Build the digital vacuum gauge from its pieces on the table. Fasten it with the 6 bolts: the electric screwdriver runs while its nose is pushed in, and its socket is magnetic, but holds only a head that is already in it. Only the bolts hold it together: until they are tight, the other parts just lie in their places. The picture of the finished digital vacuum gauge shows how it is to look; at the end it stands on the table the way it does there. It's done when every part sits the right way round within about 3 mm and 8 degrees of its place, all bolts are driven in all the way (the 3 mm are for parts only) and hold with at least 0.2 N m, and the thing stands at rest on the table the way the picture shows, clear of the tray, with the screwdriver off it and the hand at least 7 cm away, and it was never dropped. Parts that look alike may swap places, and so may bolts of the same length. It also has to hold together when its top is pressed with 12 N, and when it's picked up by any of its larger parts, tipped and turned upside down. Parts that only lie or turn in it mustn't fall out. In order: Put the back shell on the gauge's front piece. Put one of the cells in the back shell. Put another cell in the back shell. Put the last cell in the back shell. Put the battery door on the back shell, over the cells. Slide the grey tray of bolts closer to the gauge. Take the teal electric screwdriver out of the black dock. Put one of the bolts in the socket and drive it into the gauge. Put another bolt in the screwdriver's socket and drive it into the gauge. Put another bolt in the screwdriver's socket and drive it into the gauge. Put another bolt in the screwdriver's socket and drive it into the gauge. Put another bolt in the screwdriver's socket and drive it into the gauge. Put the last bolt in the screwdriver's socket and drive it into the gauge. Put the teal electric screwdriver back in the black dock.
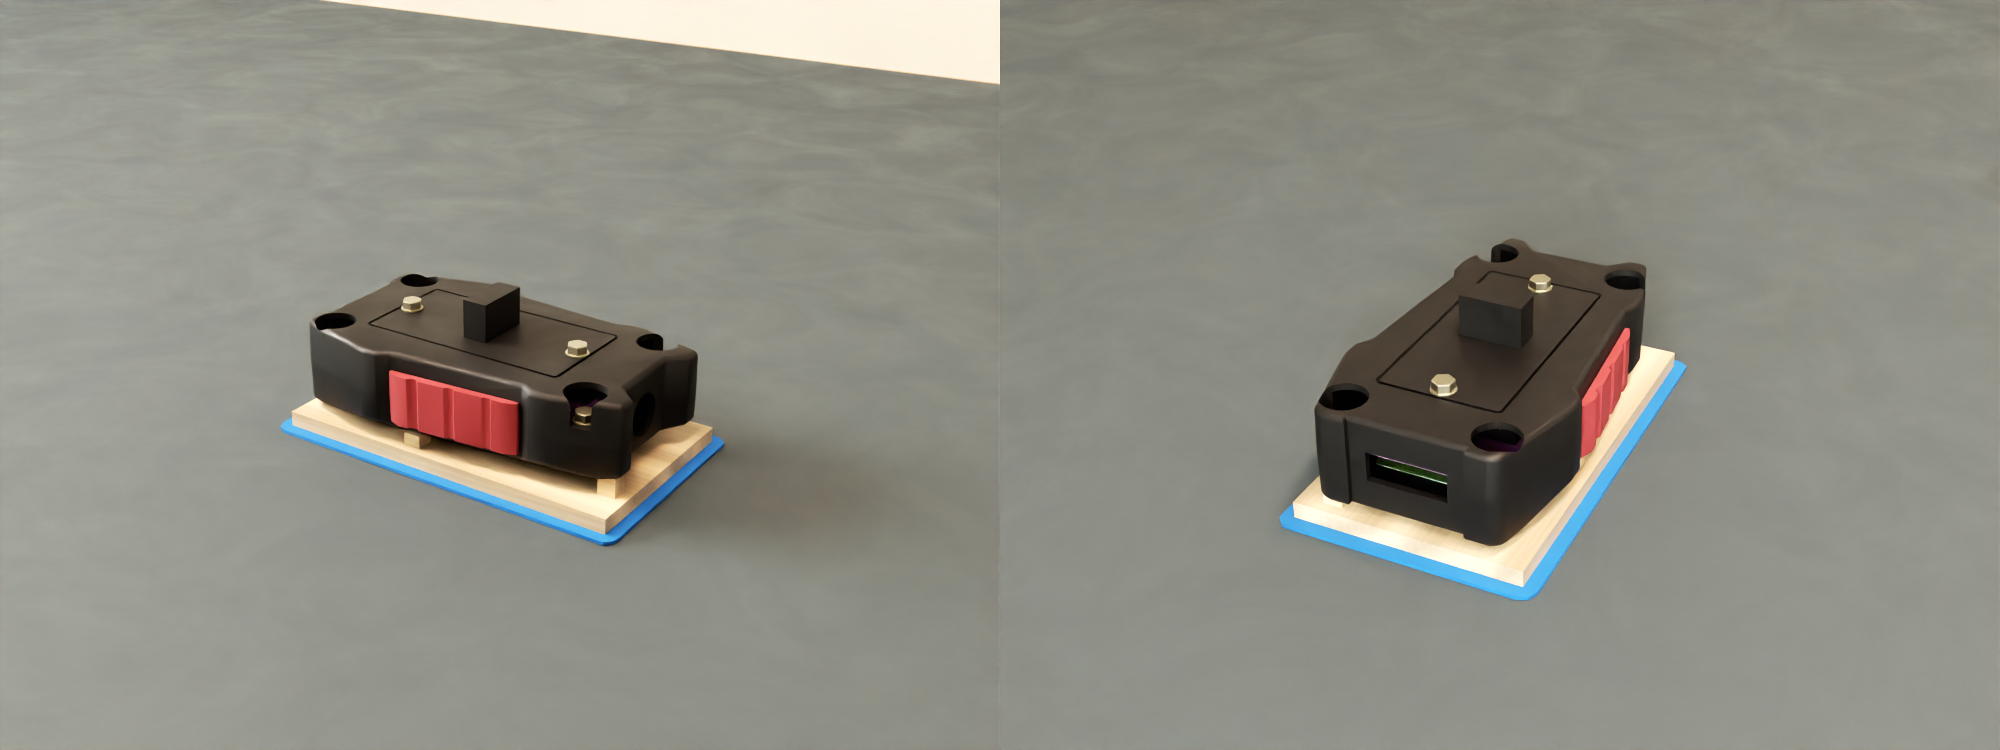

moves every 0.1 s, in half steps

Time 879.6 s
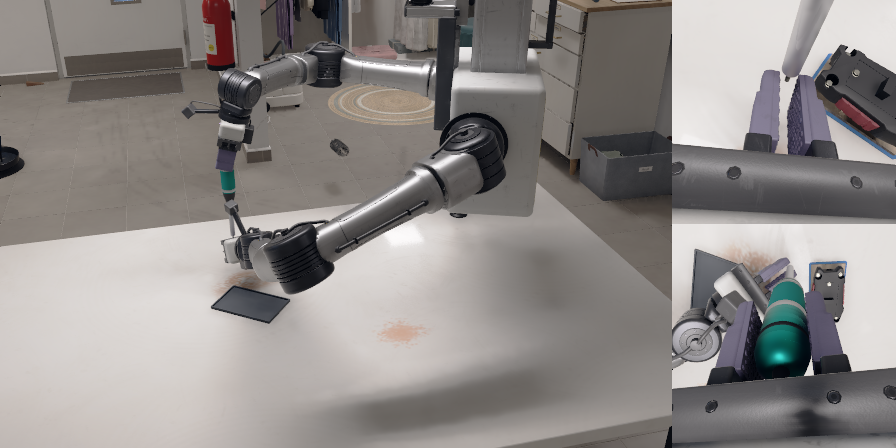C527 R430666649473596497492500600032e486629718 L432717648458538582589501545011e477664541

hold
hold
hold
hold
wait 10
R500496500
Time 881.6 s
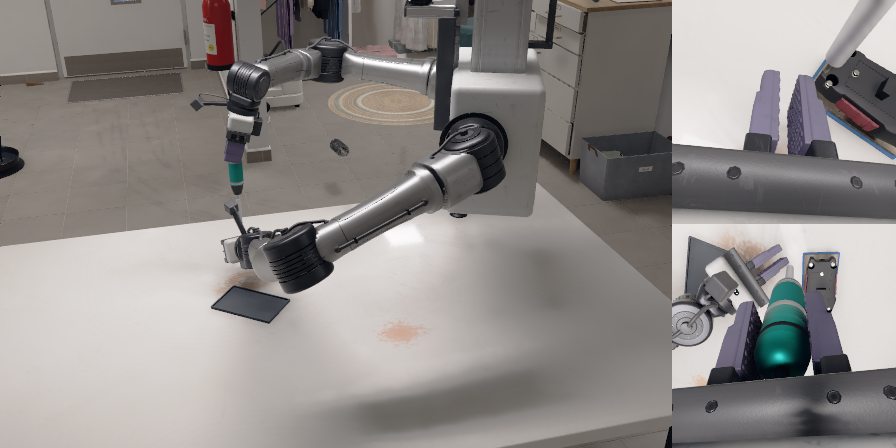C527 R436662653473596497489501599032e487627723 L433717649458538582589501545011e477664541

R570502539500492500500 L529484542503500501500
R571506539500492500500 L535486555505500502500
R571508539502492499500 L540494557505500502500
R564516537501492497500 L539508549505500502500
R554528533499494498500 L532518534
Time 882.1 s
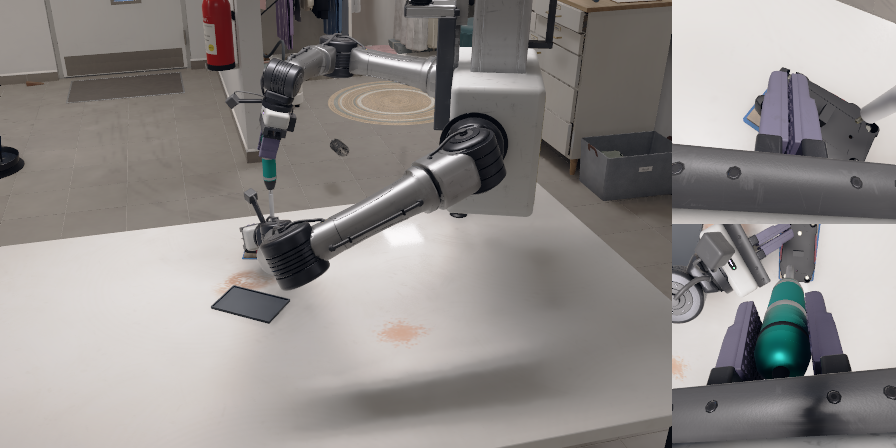C527 R454665663473596495481500598032e494629740 L442716662458534584589500545002e475667548

R532542519499496498500 L518518516
R513544505500496500500 L504512505
R499528498 L497510499
L499508498
R500498500 L501508502
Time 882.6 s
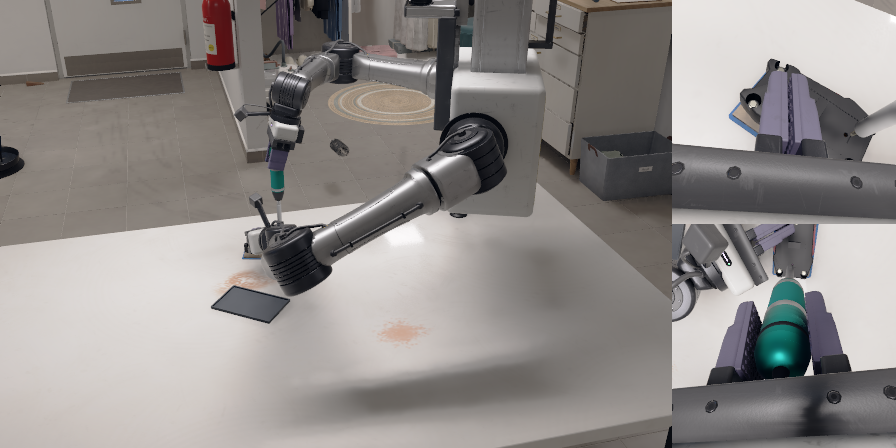C527 R457673664474596494479500598032e496634744 L444719663458534584589500545002e476671550

L498510501
R500498500 L500508500
hold
hold
hold
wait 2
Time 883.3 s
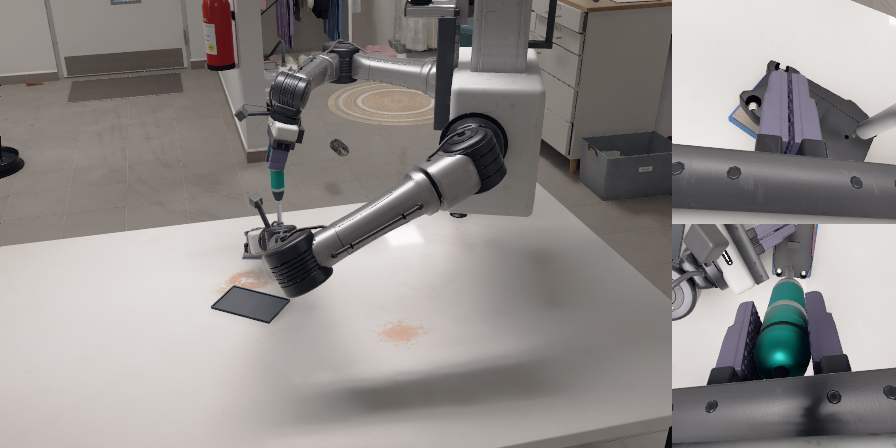C527 R457673664474596494479500598032e496634744 L444719664458533584589500545002e477672550

hold
hold
hold
hold
hold
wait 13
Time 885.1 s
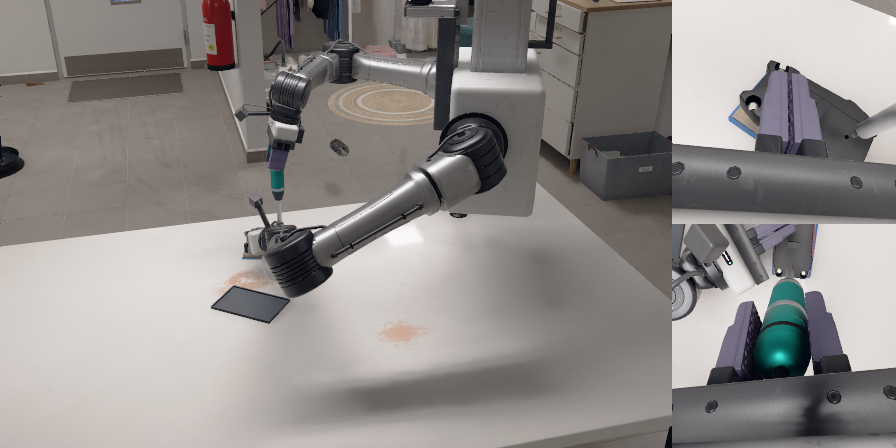C527 R457673664474596494479500598032e496634744 L444719664458533584589500545002e477672550

hold
hold
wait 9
R500500500
R501504502e501496502
R499510503
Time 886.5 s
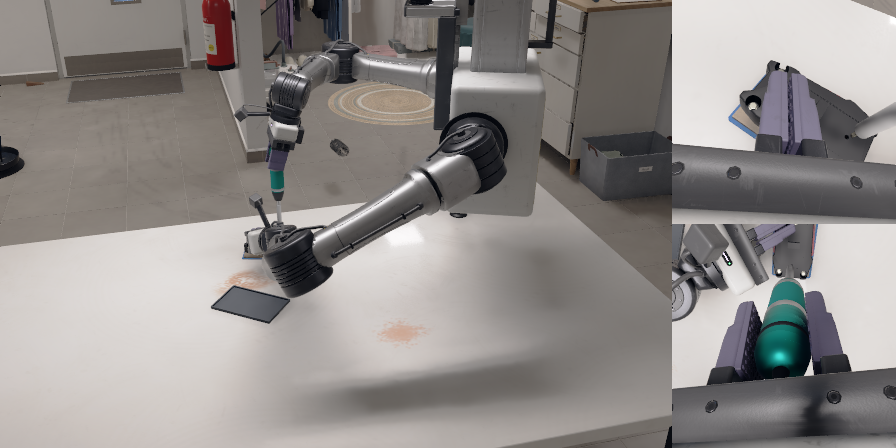C527 R456673664474596494479500598032e496634744 L444719664458533584589500545001e477672550

R499510503
R501508502
R500504500
R500506500
hold
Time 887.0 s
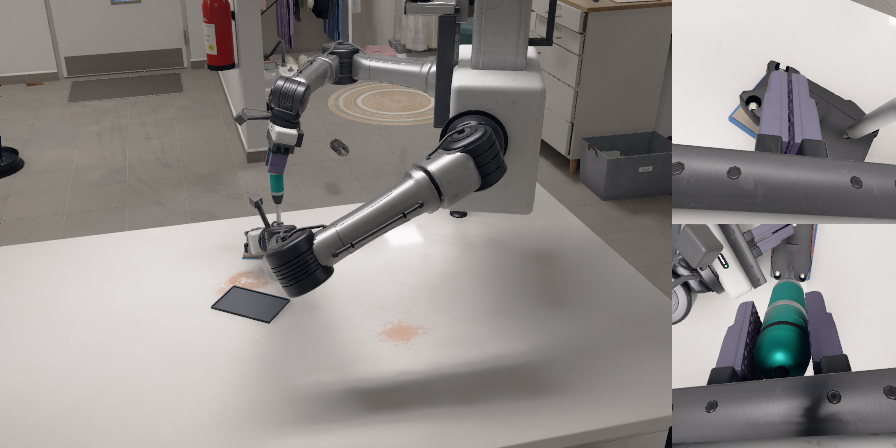C527 R456676665474596494479500598032e496635744 L444719664458533584589500545002e477672550

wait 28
R503498501
hold
R504500500
hold
R504500500
